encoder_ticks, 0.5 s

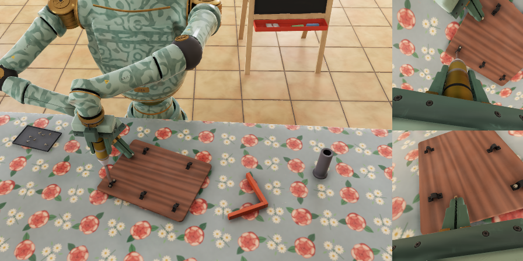R joints 74 39 -104 118 32 -36 -127, 429 -1 25, 32 69 -64, 91 -42 0, 2. L joints 111 -2 -104 63 135 -99 93, 554 -37 185, 0 0 -100, 0 100 0, 37. Torso joints 258. Base. Camera 1279 308 1012, -70 -6 -71, -8 100 -1
2896,2489,863,3386,2410,1642,599,2,3313,2030,869,2770,3586,925,3105,37,258,0,0,2048

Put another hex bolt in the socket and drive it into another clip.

2895,2486,860,3381,2414,1641,599,0,3327,2057,848,2848,3577,965,3130,27,258,0,0,2048
